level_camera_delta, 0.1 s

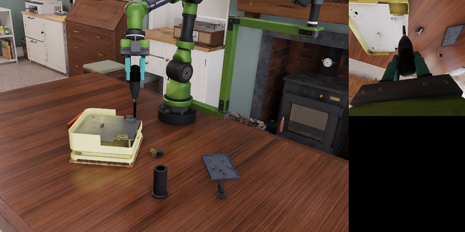R -117 337 1094, 4 94 -34, 99 1 15, 37. Camera 1362, 2 40 92, 100 -5 0

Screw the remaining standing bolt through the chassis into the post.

R498492502499505500490
